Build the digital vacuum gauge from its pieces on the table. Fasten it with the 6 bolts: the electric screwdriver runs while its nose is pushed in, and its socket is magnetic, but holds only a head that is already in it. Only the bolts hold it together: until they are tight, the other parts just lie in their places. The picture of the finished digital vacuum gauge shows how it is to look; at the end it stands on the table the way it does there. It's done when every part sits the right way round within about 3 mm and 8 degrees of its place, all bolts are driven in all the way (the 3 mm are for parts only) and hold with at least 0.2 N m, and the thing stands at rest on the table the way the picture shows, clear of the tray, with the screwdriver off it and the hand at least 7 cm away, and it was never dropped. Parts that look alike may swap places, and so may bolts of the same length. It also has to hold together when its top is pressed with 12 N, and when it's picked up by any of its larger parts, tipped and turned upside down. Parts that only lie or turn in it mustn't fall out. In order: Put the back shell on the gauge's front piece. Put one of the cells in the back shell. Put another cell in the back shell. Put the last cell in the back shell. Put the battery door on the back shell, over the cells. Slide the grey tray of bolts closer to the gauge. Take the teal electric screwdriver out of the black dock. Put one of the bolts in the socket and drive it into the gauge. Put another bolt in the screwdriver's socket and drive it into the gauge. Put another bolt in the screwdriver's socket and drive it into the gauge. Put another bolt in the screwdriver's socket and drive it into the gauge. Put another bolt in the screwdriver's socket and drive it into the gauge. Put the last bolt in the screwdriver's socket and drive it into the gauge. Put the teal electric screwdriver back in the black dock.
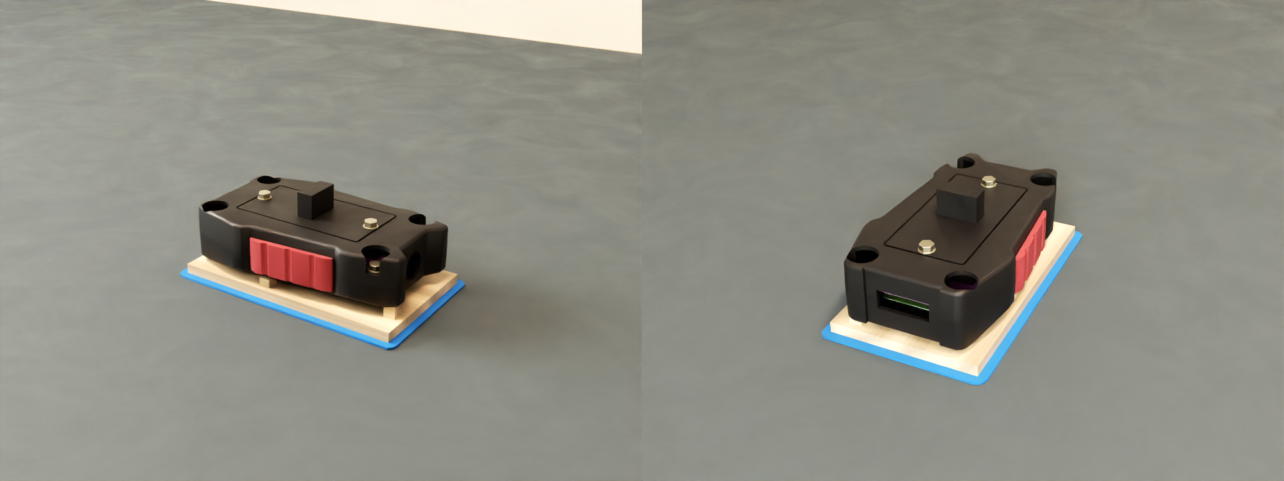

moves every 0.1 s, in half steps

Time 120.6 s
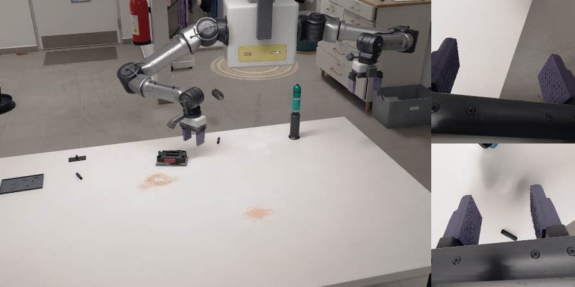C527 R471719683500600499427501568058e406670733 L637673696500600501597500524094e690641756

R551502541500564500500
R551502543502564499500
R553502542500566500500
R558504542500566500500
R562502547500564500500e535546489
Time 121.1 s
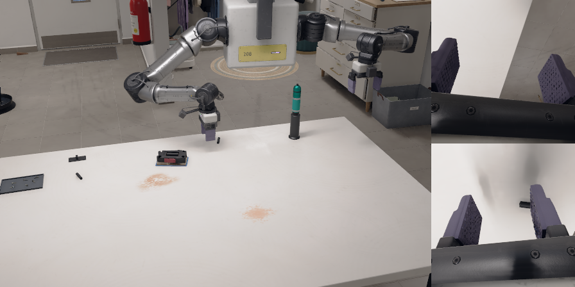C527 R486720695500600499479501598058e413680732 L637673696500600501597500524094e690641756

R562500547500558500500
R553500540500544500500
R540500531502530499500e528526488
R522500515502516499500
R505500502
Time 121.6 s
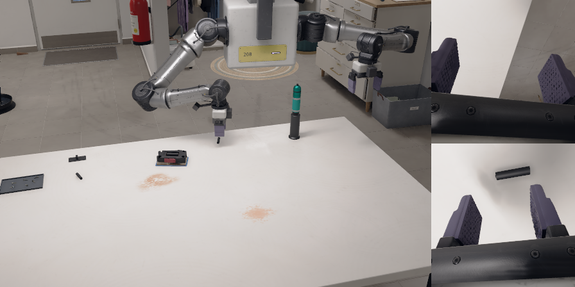C527 R497719703500600500509500600058e421689729 L637673696500600501597500524094e690641756

R497500499500500500500
R498500501
hold
hold
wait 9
R500502500
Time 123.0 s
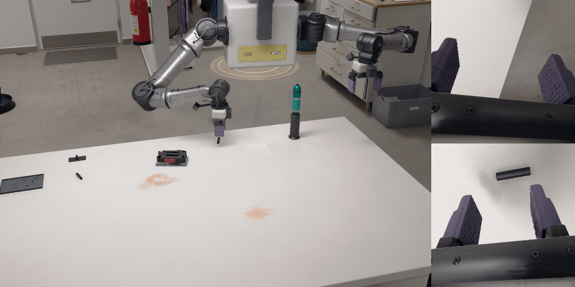C527 R496719703500600500509500600058e421689729 L637673696500600501597500524094e690641756

R497516508
R492532517
R488540518500498500500
R489540516
R494532507
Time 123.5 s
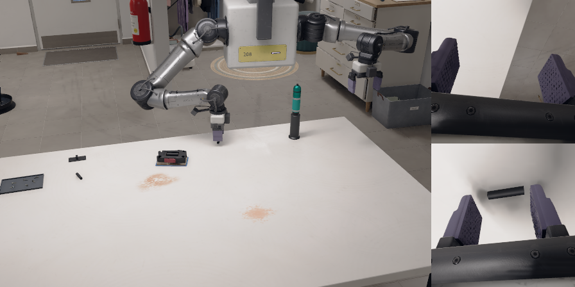C527 R494727706500600500508500600058e418689734 L637673696500600501597500524094e690641756

R499520503
hold
R500502500
hold
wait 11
R501502502
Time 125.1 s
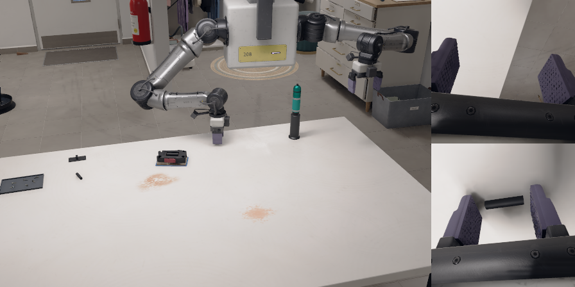C527 R494730706500600500508500600058e418690735 L637673696500600501597500524094e690641756

R501504502500500500494
R501504502
hold
hold
R500500500500500500494
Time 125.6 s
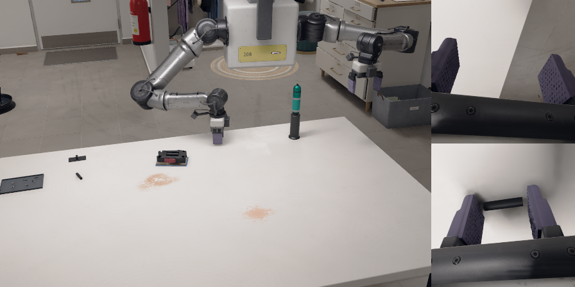C527 R494730707500600500508500600048e418690735 L637673696500600501597500524094e690641756

hold
R500500500500500500494
hold
R500500500500500500494
hold
R500500500500500500494
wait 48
R497498499
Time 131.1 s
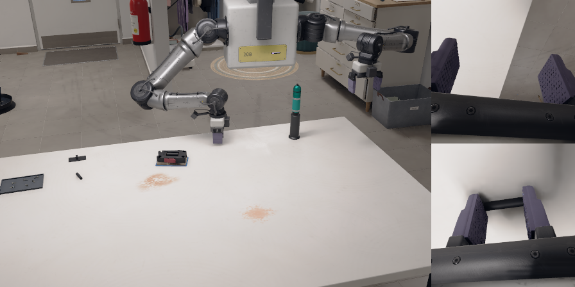C527 R494730707500600500508500600043e418690735 L637673696500600501597500524094e690641756

R490482491500494500500
R478468479500486500500
R462468462502468499500
R448478451502452499500
R445484448500446500500
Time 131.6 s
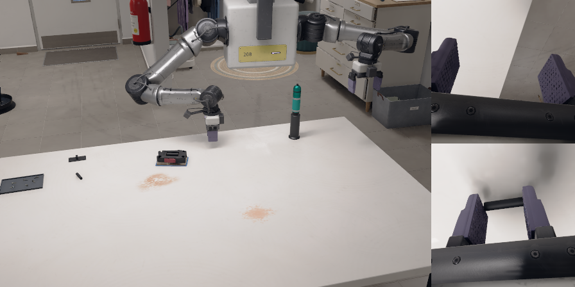C527 R487725699500600501486500599043e412681733 L637673696500600501597500524094e690641756

R446488451498444501500
R450488454500444500500
R450486454500444500500
R451486454500444500500
R454488455500442500500
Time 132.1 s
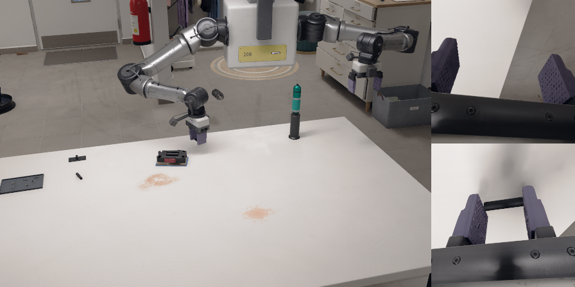C527 R473721686500600500438500579043e406670733 L637673696500600501597500524094e690641756

R457488456500442500500
R456488454498444501500
R456488454498444501500
R453488453500444500500
R448488451500444500500
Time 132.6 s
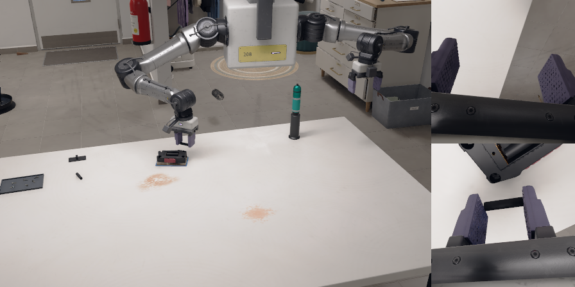C527 R461718674500600500407500537043e404664732 L637673696500600501597500524094e690641756

R445486448500448500500
R450488454500458500500
R462492464500472500500
R480494480498486501500
hold
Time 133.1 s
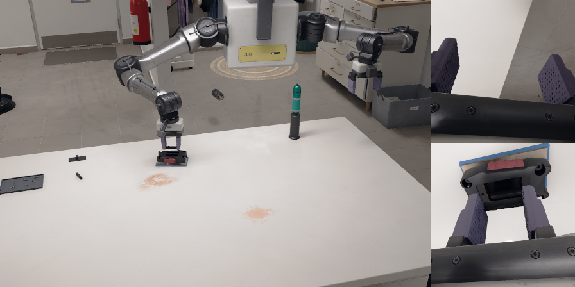C527 R450715663500600500400500505043e404661730 L637673696500600501597500524094e690641756

R500500500500498500500
hold
hold
hold
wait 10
R498504501
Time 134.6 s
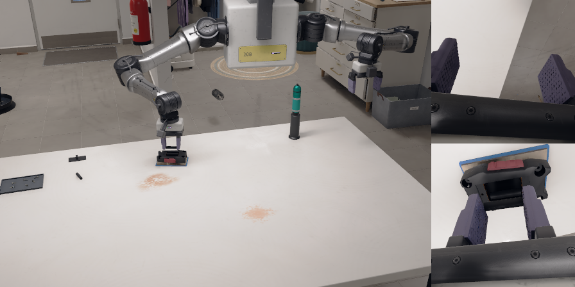C527 R450715663500600500400500504043e404661730 L637673696500600501597500524094e690641756

R497520499
R495536498
R497532499
R499520498
R501514497
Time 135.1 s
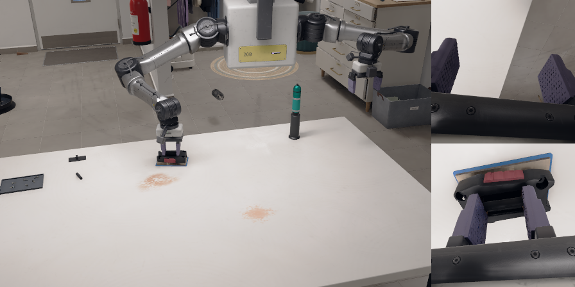C527 R449721663500600500400500504043e405663730 L637673696500600501597500524094e690641756

R502512499
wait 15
R501504502
R501502502
hold
R503502501
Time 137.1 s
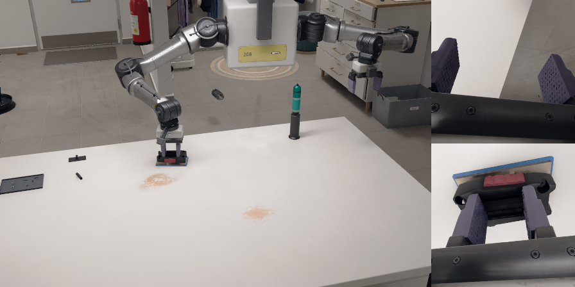C527 R449722662500600500400500504043e405664730 L637673696500600501597500524094e690641756

R503504501
R504508500
hold
hold
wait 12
R500502500499500498514
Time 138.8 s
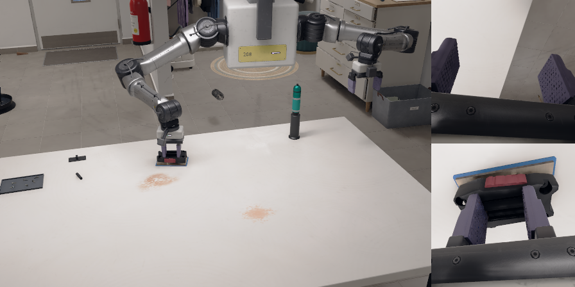C527 R450723663500600500400500504043e405664730 L636673696500600501597500524094e690641756

R500502500499500498506
hold
hold
hold
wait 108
R500500500 L500498500
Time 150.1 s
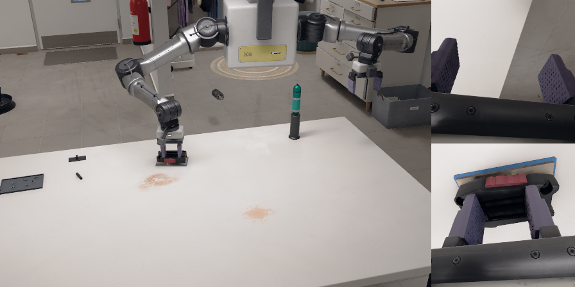C527 R450723662501600499400501504049e405664730 L637673696500600501597500524094e690641756

R500488500e500484500 L500486500e500484500
R500472500e500470500 L500472500e500468500
R500464500e500462500 L500464500e500462500
R500472500 L500472500e500470500
R500484500 L500486500
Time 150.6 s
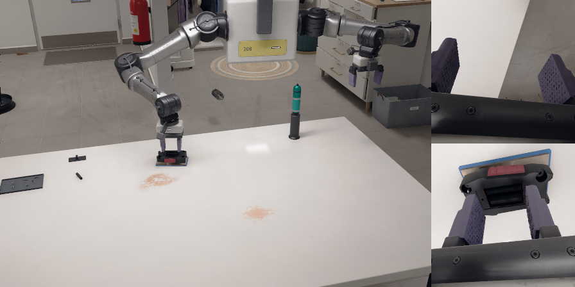C527 R450717662501600499400501504049e405658730 L637666696500600501597500524094e690635756

hold
hold
R500500500
hold
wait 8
R500500500500500500509
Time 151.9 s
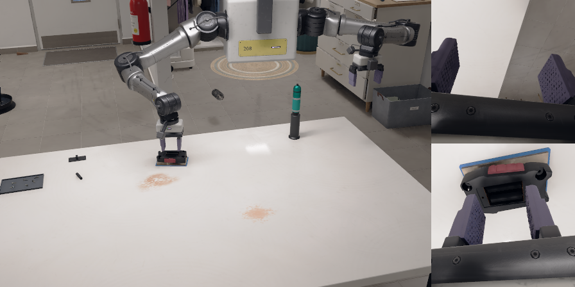C527 R450716663501600500400501504049e405657730 L637666696500600501597500524094e690634756

R487500499500512500500
R468500497500532500500
R449502494501552502500
R440502491501568502500
R440502491498576501500
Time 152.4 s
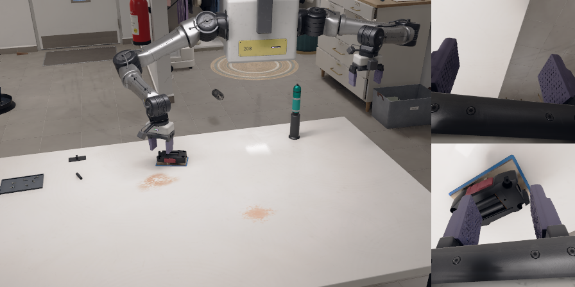C527 R439717661500600500411500545058e403656732 L637666696500600501597500524094e690634756

R443502494498578501500
R448504496500578500500
R452504495500578500500
R453504492500578500500
R455502491500578500500
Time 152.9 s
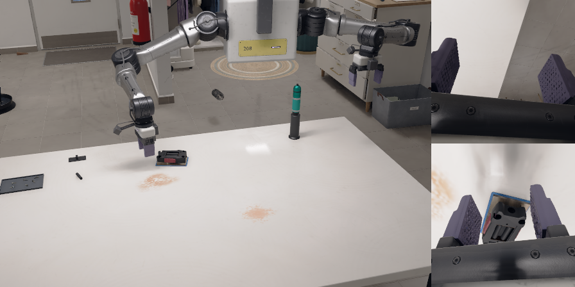C527 R425718660500600500464500593058e401655736 L637666696500600501597500524094e690634756

R456502493500578500500
R456502495500578500500
R455502496500578500500
R454502494500578500500e498492501
R456500493501578502500
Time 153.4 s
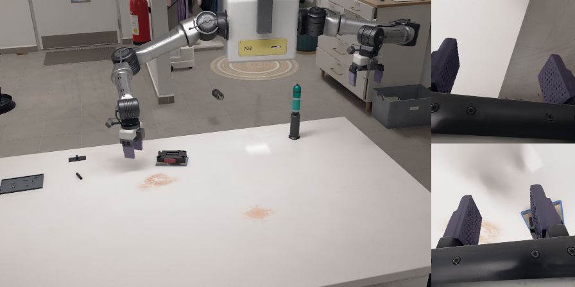C527 R413718658500600500535500594058e401654737 L637666696500600501597500524094e690634756

R456500495501578502500
R456502495500578500500
R456500493500578500500
R455500491500578500500
R455500491498578501500
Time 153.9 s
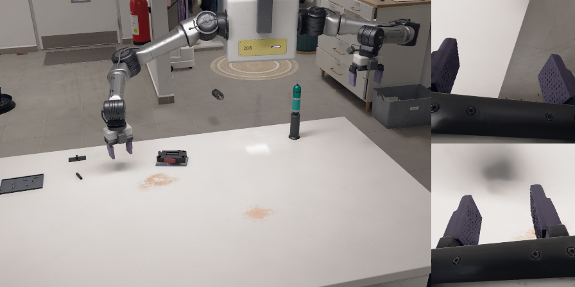C527 R402718656500600500589499546058e401654736 L637666696500600501597500524094e690634756

R452502495500578500500
R448500496500578500500
R447500495501576502500
R447500495501576502500
R446502495500576500500
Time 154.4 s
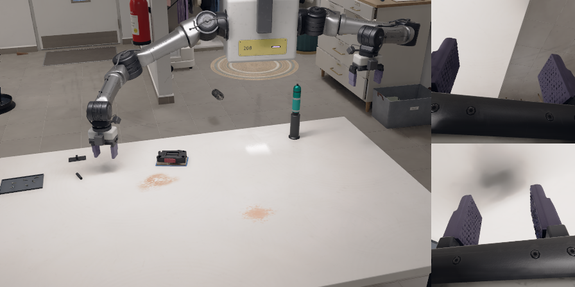C527 R388718654501600501597500476058e403656733 L637666696500600501597500524094e690634756

R439502496500576500500
R445504494500564500500
R456504493499546503500
R473504494499526503500
R488502498
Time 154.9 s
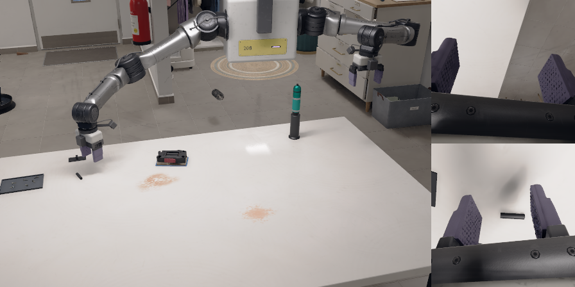C527 R377719653501600500577500437058e407658728 L637666696500600501597500524094e690634756

hold
R500500500500500500500
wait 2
R500500500
hold
B503500498
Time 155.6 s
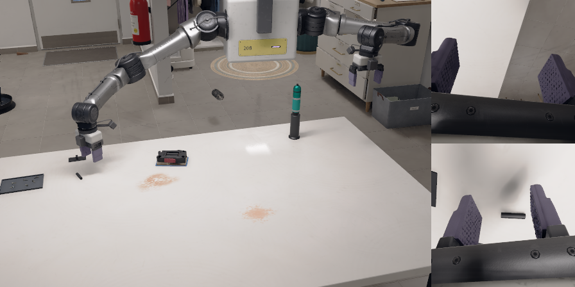C527 R377719653501600500577500436058e407658727 L637666696500600501597500524094e690634756

B512501493
B524503485
B537506478
B548508471
B556510467
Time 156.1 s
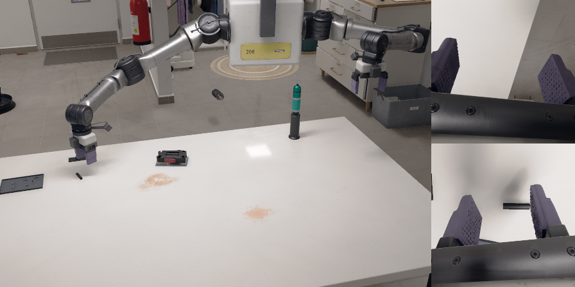C527 R371720649501600500572499431058e407658721 L634666672500600501599500517094e691634732

B561512463
B563514462
B561515463
B557516465
B550516468
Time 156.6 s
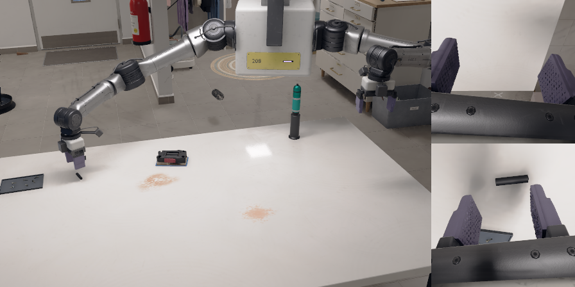C527 R364719640500600500562499422058e409658708 L627666628500600501600500503094e692634680

B541514474
B529511481
B517507489
hold
hold
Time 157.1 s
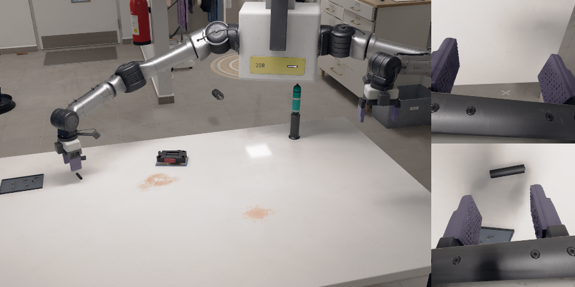C527 R362719638501600500558499419058e411658703 L625666613500600501600500498094e692634657

hold
hold
L501498497
hold
hold
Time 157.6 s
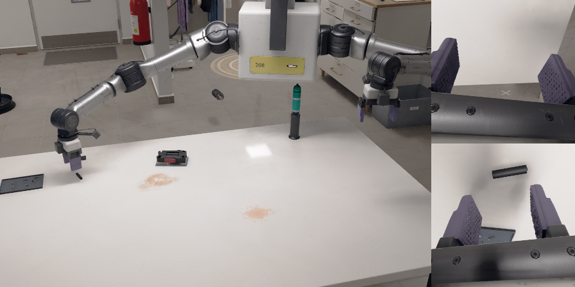C527 R362719639500600500558500419058e410658703 L625666614500600501600500498094e692634658

hold
hold
hold
hold
hold
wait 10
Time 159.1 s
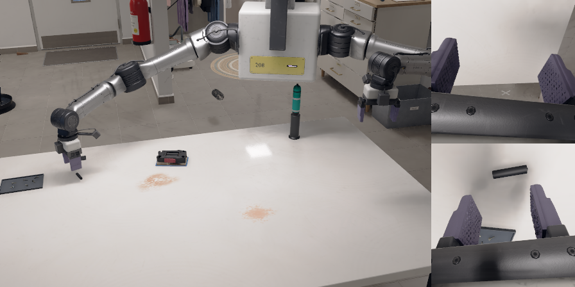C527 R362719639500600500558500419058e410658703 L625666614500600501600500498094e692634658

R506512499
R515528500
R521540498
R516542497500502500500
R510534498
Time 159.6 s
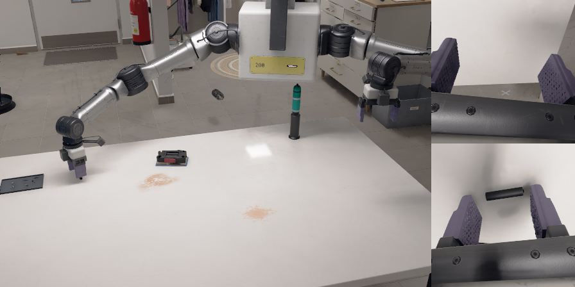C527 R366728638501600500558500418058e412661703 L625666614500600501600500498094e692634658

R504524498
R500514500
hold
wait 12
R500500500500500500494
hold
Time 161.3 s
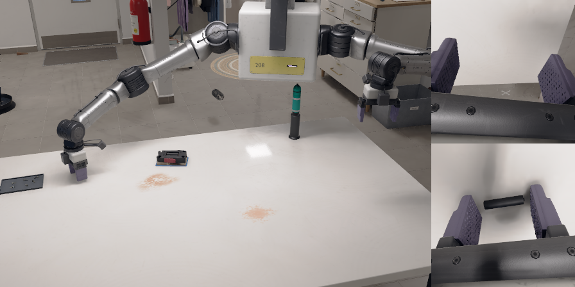C527 R366730638500600500558500418058e413663702 L625666614500600501600500498094e692634658

hold
R500500500500500500494
R500500500500500500494
R500500500500500500494
R500500500500500500494
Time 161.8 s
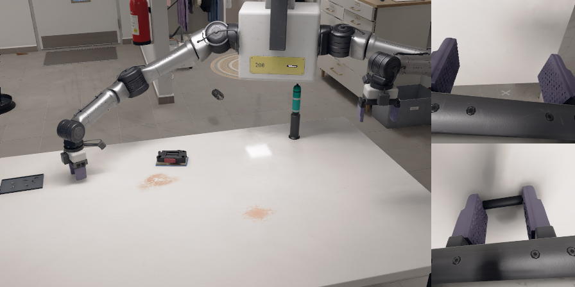C527 R366730638500600500558500418043e413663702 L625666614500600501600500498094e692634658

R500500500500500500494
hold
R500500500500500500494
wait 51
R503498501500498500500
R514486503500488500500
R530472509500476500500
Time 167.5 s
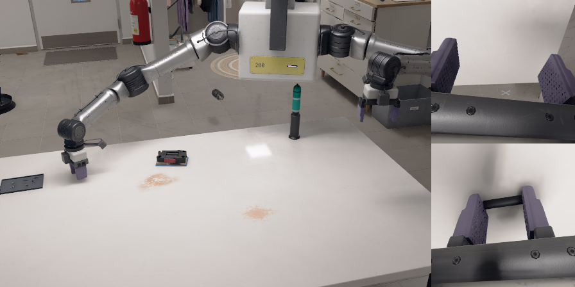C527 R367729638500600500560500420042e412662704 L625666614500600501600500498094e692634658

R551474517500454500500
R566482521500432500500
R570488520500422500500
R564490518501420497500
R558492518501420497500
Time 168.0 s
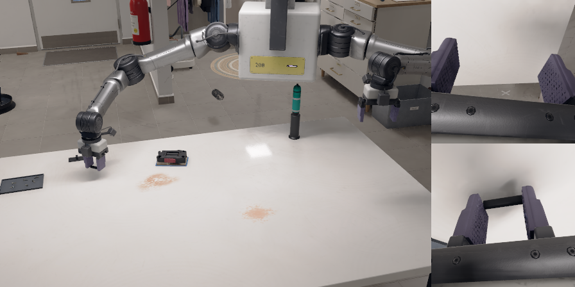C527 R383724644499600500595501467042e407655718 L625666614500600501600500498094e692634658

R554494520499420498500
R554496520500420500500
R556496517502420499500
R553494516502420499500
R548492516499422498500
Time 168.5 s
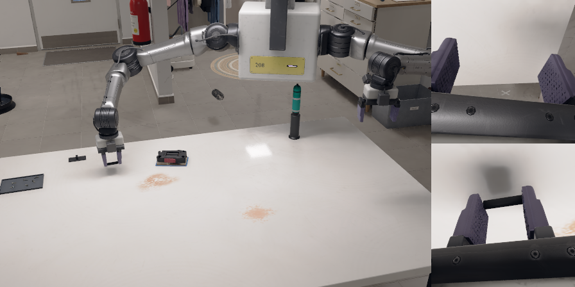C527 R397722649499600500592501540042e405648725 L625666614500600501600500498094e692634658

R546492515499422498500
R546492515500420500500
R546494515500420500500
R544494516500422500500
R547494517500422500500
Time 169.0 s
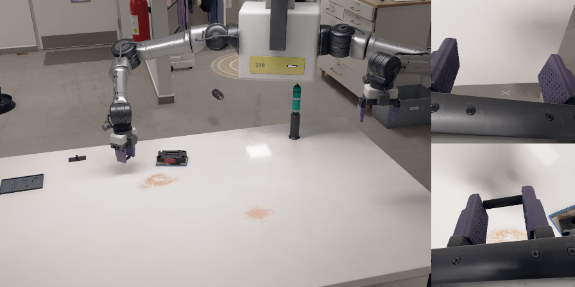C527 R409720653500600499541501591042e404643728 L625666614500600501600500498094e692634658

R548494516502422499500
R549494518502420499500
R552496519500420500500
R551494517500422500500
R550494515499422498500
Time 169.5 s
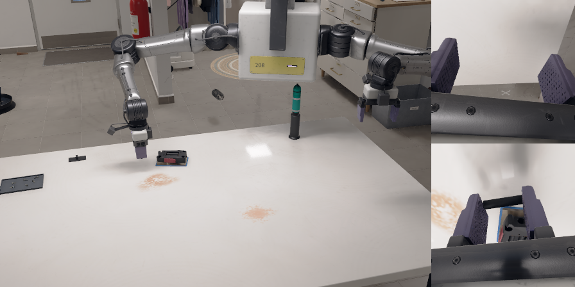C527 R423719658500600499469500595042e403640730 L625666614500600501600500498094e692634658

R550492515499422498500
R553494516502420499500
R557494516502420499500
R564494516500422500500
R563494519500424500500
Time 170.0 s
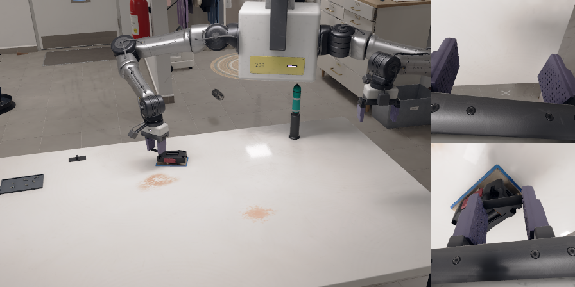C527 R437717662500600500413500549042e403641730 L625666614500600501600500498094e692634658

R562494521500426500500
R554494518500440500500
R542494512500460500500
R524496505500480500500
hold
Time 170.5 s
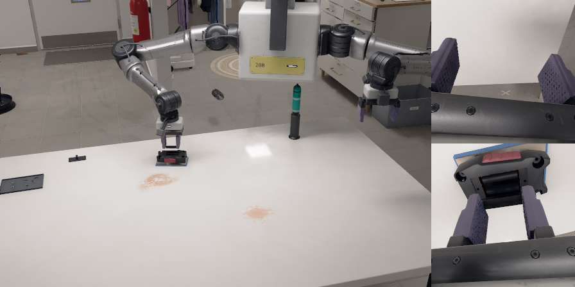C527 R450716666500600499400500504042e404644729 L625666614500600501600500498094e692634658

hold
R500500500501500497500
hold
R500500500500500500500
hold
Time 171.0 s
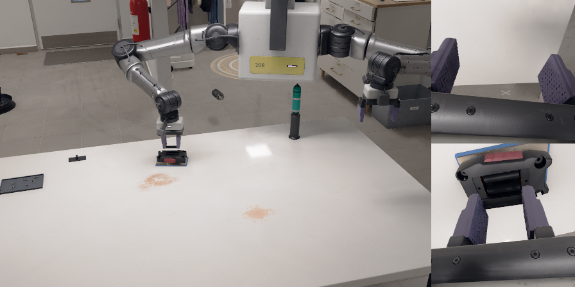C527 R450716666501600500400501504042e404644729 L625666614500600501600500498094e692634658

hold
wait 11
R500504500
R500520496
R501534493
R502532495
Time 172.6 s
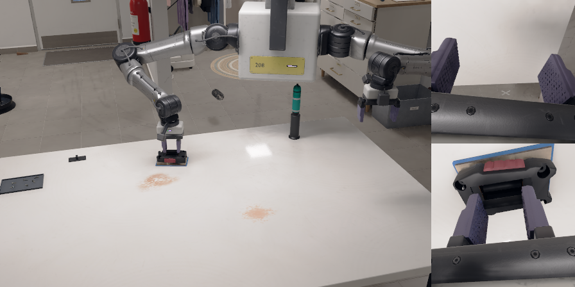C527 R450720665501600500400501504042e405647728 L625666614500600501600500498094e692634658

R501520497e501508493
R500512500
R500506500
R501504502
hold
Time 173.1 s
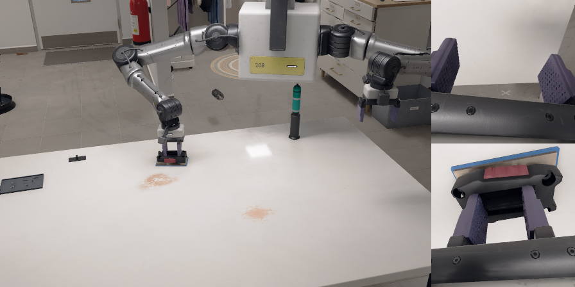C527 R450723665501600500400501504042e405649727 L625666614500600501600500498094e692634658

hold
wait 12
R500500500500500500514
R500500500500500500507
hold
hold
